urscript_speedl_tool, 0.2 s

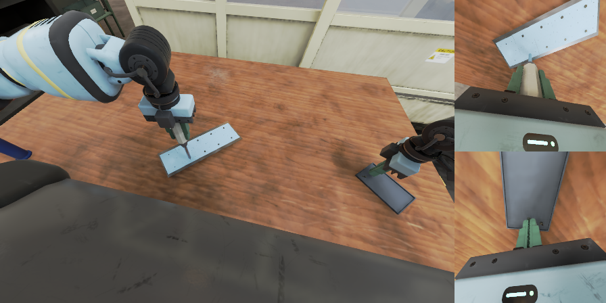R 494 466 209, 0 100 0, -67 0 -74, 2. L -134 342 269, 0 100 0, 100 0 -6, 30. Base. Camera 1253, 0 85 53, 100 0 0

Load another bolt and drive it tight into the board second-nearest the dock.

speedl(in_tool([0.000, 0.000, 0.000, 0.00, 0.00, 0.00]), a=5) # right
rq_move(255) # right
speedl(in_tool([0.001, 0.000, 0.017, 0.00, 0.00, 0.00]), a=5) # left
rq_move(221) # left
set_base([0.000, 0.000, 0.00])
